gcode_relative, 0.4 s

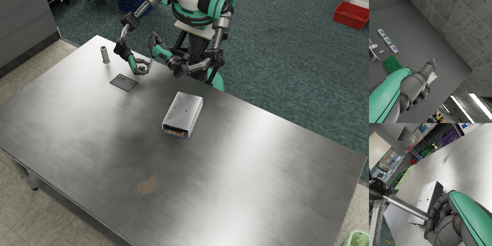R 602 75 179, -45 87 -21, 89 41 -21, 0, tips 18 41 105, 19 55 107, 6 45 63, -10 43 56, -22 42 51. L 564 109 400, -65 -65 39, -75 52 -40, 0, tips 67 -95 79, 22 -46 79, 5 -43 77, -11 -40 74, -28 -42 73. Base. Camera 1612 971 1349, -53 -35 -77, -55 83 -1

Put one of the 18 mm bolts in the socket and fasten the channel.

T1 G91 G1 X3.1 Y1.4 Z0.1 A3.0 B-5.8 C2.0 S0.0
T1 M100 (thumb) -0.5 -5.6 3.5
T1 M100 (index) -0.6 5.5 4.2
T1 M100 (middle) 0.0 -0.6 3.6
T1 M100 (ring) 0.2 -0.6 2.6
T1 M100 (little) 0.4 -0.5 2.0
